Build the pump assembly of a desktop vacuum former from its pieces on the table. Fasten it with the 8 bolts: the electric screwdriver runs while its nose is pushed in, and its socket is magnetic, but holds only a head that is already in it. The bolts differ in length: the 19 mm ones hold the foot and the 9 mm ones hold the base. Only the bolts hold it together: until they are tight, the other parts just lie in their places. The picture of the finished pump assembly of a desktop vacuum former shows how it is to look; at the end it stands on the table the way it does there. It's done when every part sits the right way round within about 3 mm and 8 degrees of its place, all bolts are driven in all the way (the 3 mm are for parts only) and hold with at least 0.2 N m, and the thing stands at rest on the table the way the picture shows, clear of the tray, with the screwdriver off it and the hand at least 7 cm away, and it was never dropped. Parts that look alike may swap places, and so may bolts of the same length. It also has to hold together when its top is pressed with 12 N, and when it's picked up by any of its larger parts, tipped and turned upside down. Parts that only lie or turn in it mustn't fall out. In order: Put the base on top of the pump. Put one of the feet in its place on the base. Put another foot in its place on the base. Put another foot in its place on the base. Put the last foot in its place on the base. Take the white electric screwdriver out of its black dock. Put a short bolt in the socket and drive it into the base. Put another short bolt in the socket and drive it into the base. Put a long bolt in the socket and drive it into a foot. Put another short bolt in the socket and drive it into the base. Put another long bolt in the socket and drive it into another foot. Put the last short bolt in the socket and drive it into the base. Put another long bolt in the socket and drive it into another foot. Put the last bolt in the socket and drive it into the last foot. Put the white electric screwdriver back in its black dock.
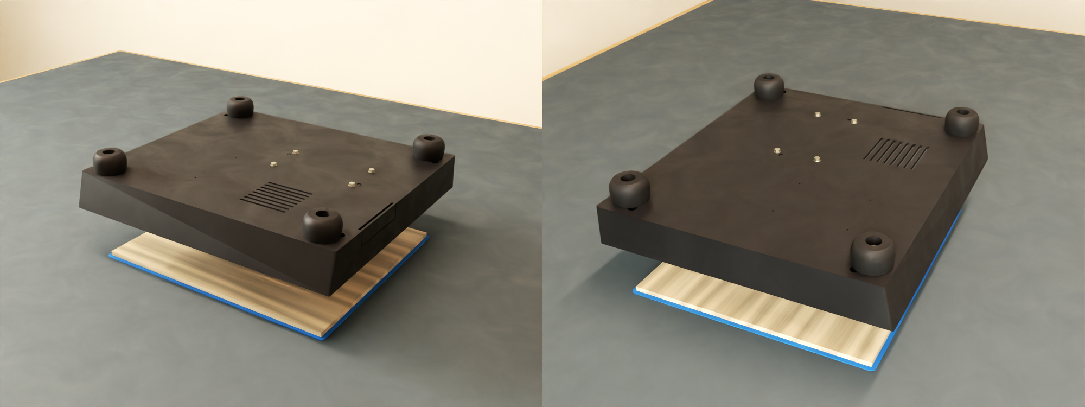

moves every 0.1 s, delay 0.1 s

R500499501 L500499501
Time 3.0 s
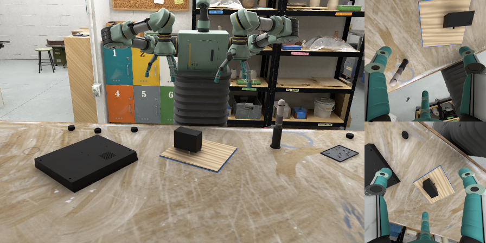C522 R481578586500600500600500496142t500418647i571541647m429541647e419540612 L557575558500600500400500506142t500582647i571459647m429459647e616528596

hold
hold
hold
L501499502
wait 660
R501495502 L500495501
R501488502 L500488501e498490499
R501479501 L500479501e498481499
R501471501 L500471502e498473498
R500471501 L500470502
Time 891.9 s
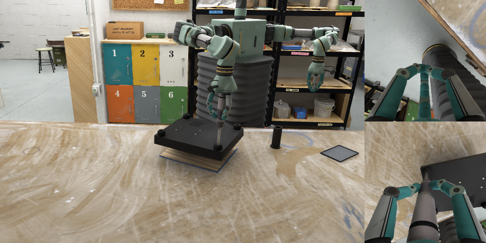C522 R538597512499600494466505594024t500481645i521507646m487514645e502531575 L682610651500600499460499408000t500503645i504499645m495495647e717544710

hold
hold
hold
hold
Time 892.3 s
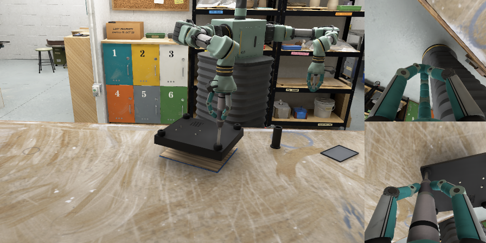C522 R538597512499600494467505594024t500481645i520508646m487513645e502531575 L681610651500600499460499408000t500503645i504499645m495495647e717544710

hold
hold
hold
hold
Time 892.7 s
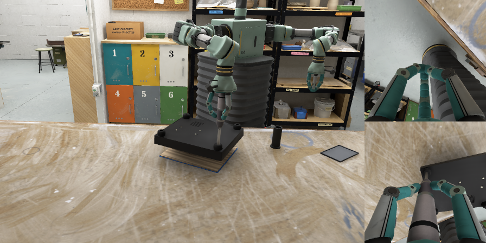C522 R538597512499600494467505594024t500481645i520508646m487513645e502531575 L681610651500600499460499408000t500503645i504499645m495495647e717544710

R493522501
R493519501
R493513501
R493506501
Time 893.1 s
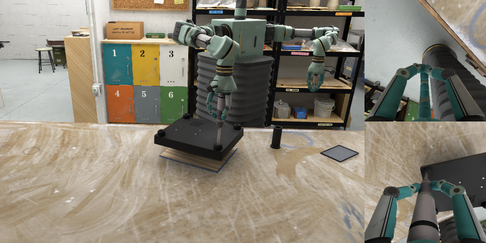C522 R538597512499600494467505594024t500481645i520508646m487513645e502531575 L681610651500600499460499408000t500503645i504499645m495495647e717544710

R494499501
R495491501
R496483502
R496476503m533476470
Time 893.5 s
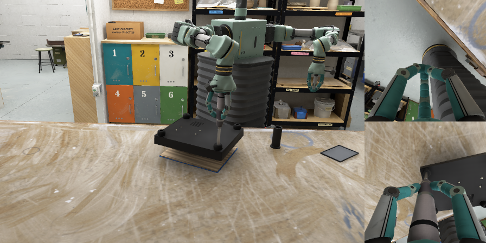C522 R537596511499600496467504594024t500481646i519508646m486513646e501531575 L681610650500600499460499408000t500503645i504499645m495495647e717544711

R498470503i463481470m534477469
R499472504
R501479503
R501487502
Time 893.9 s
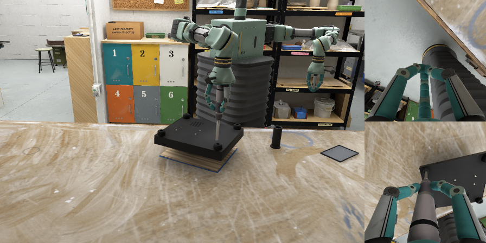C522 R536589512499600496468504595024t500481646i519508646m486513646e500528576 L681610650500600499460499408000t500503645i504499645m495495647e717544711

hold
hold
hold
R500497502
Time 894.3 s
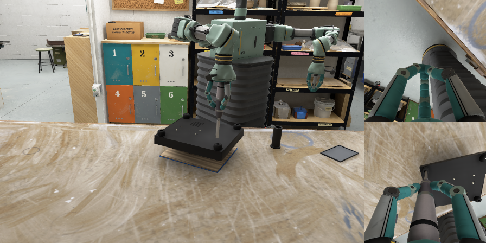C522 R536587512498600496467503594024t500481646i519508646m486513646e501527576 L681610650500600499460499408000t500503645i504499645m495495647e717544711

hold
hold
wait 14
Ri463480470
hold
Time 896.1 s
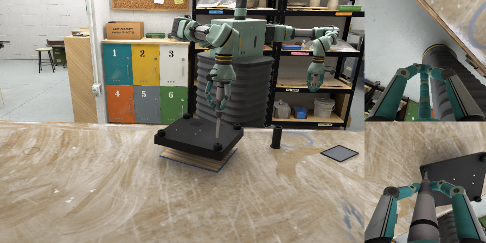C522 R536587512498600496467503594024t500481646i519508646m486513646e501527576 L681610650500600499460499408000t500503645i504499645m495495647e717544711

hold
hold
hold
hold
hold
hold
hold
Ri462481470
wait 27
Ri463481470
hold
hold
hold
hold
hold
hold
hold
hold
hold
hold
R503497504
R506497507
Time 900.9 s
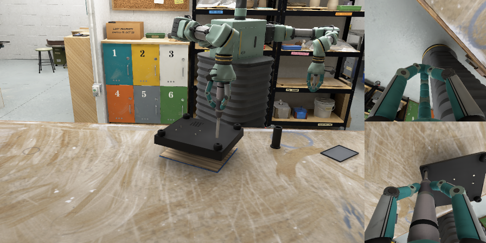C522 R536587512498600496467503594024t500480646i520508646m486513646e501527576 L681610650500600499460499408000t500503645i504499645m495495647e717544711

R515498513
R524499520
R536499528e504496499
R545499536500500499500
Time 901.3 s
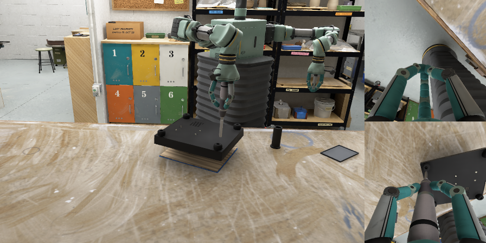C522 R540587514498600496467503594024t500480646i520508646m486513646e500526576 L681610650500600499460499408000t500503645i504499645m495495647e717544711

R552498541
R555499544
R556499544500500499500
R556500544
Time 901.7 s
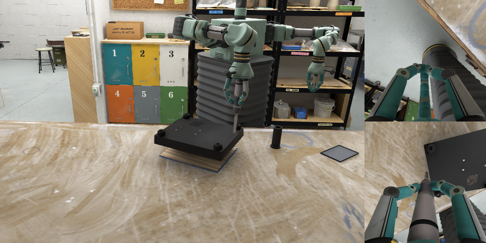C522 R555588526499600496467504594024t500481646i520508646m486513646e502525576 L681610650500600499460499408000t500503645i504499645m495495647e717544711

R556499544
R557498544501500499500e532493490
R557498545501500498500
R556498545
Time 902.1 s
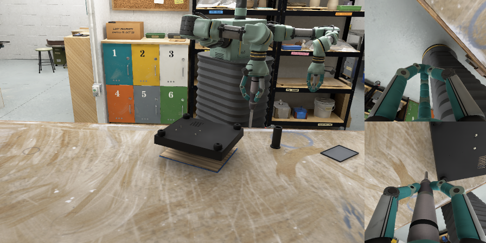C522 R575588541499600496468504594024t500481646i520508646m486513646e509524573 L681610650500600499460499408000t500503645i504499645m495495647e717544711

R556499545
R556501545
R556501544
R556502544500500499500e552498494
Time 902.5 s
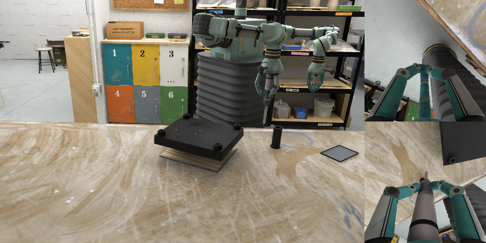C522 R591589552501600496468504595024t500481646i520508646m486513646e522523570 L681610650500600499460499408000t500503645i504499645m495495647e717544711

R551504540
R543508535
R530511525501500499500
R517513515
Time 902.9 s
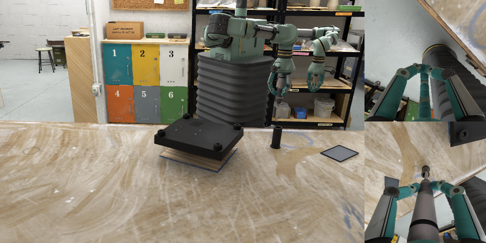C522 R608591565501600496468504595024t500481646i520508646m486513646e537522568 L681610650500600499460499408000t500503645i504499645m495495647e717544711

R506510507
R501506502500500499500m533476469
R499501501
hold
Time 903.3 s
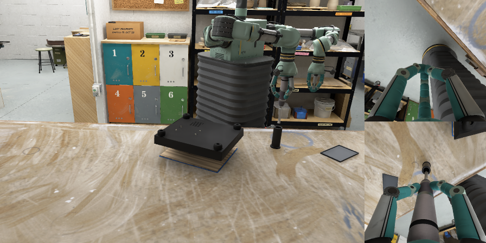C522 R612595568502600497468504595024t500481646i520507646m486513646e541525568 L681610650500600499460499408000t500503645i504499645m495495647e717544711

hold
hold
hold
R499498501
Ri463481471
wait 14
Rm533476468
hold
hold
hold
hold
hold
hold
hold
hold
R499499501
R500502500499500501500
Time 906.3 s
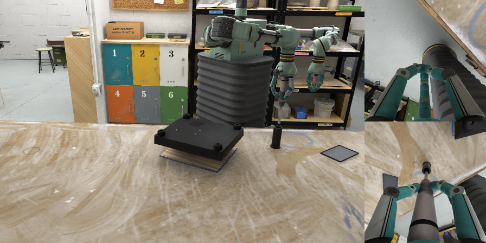C522 R612595568502600497468504595024t500481646i520507646m487513645e541525567 L681610650500600499460499408000t500503645i504499645m495495647e717544711

R500508500
R500516500
R500523501
R499528501
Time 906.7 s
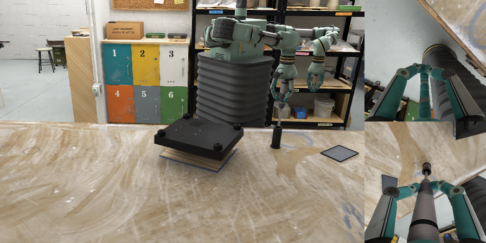C522 R613598568501600496468504595024t500481646i520507646m487513645e542526567 L681610650500600499460499408000t500503645i504499645m495495647e717544711

R498531501
R498533501
R499533501500500500500
R499532501
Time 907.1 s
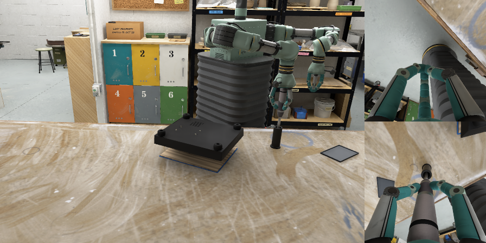C522 R613609568501600496468504595024t500481646i520507646m487513645e543532566 L681610650500600499460499408000t500503645i504499645m495495647e717544711

R499530501i462482471
R499524501
R499518501m533475469
R499512501
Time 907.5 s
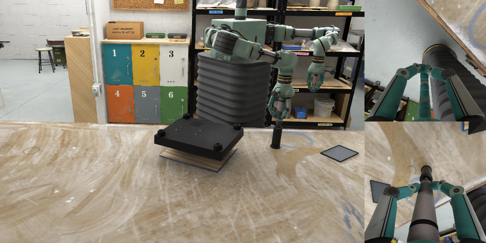C522 R613619568501600496468504595023t500481646i520507646m487513645e544539566 L681610650500600499460499408000t500503645i504499645m495495647e717544711

R499508501
hold
hold
hold
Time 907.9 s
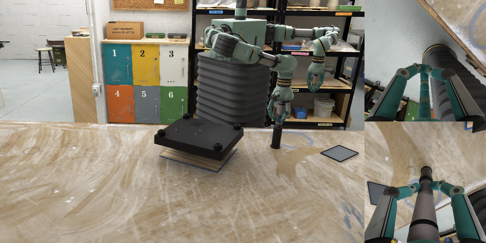C522 R612622568501600496467504594023t500481646i519508646m486513645e545541566 L681610650500600499460499408000t500503645i504499645m495495647e717544711

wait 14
R499499500t500520490i475488485m522483484 Lt500473479i467518466m536523462
Rt500504498i495498498m504497498 Lt500489490i482510483m521514480
Rt500499500i501500500m499500500 Lt500512499i506495498m495499496
R499498501t500498500i502501500m498501500 Lt500522501i519487501m481491499
Rt500497500i502501500m498501500 Lt500521502i519487503
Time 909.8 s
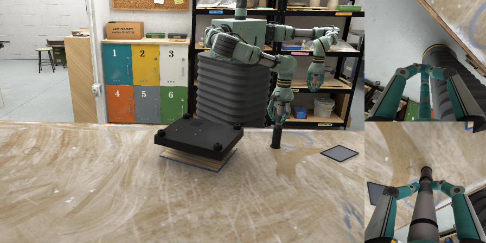C522 R612622568501600496468504594026t500479646i521508646m485514646e545541566 L681610650500600499460499408000t500505645i505499644m495496647e717544711

Rt500494500i504503500m494503500 Lm485491502
Rt500485500i511509500m485506500 Lm493496501
Rt500486500i511509500m484505500
Ri508507500
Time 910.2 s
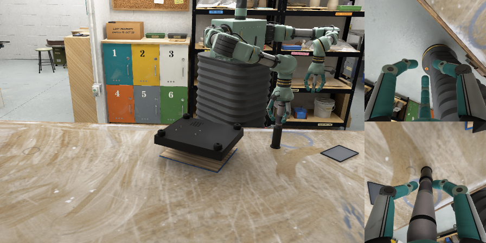C522 R612622568501600496468504594035t500474646i524510646m481516646e545541566 L681610650500600499460499408037t500527646i523487646m477487646e717544711

Rt500496500i504504500m494501500
hold
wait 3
R499497501
R499492501
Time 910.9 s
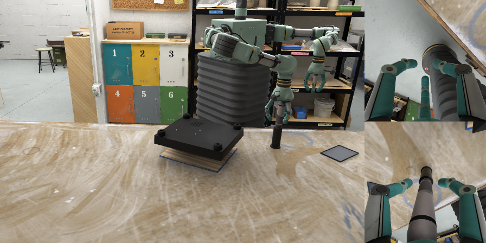C522 R612622568501600496468504594061t500461646i534519647m467520646e545541566 L681610650500600499460499408039t500527646i524486646m476486646e717544711

R499483501m499500500
R500471501
R500459501e499473502
R500449501
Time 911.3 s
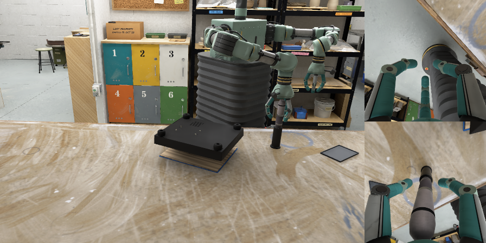C522 R612618568501600496468504595062t500461646i534519647m467520646e544539566 L681610650500600499460499408039t500527646i524486646m476486646e717544711

R499444501
R499444501
R500449501
R499461501
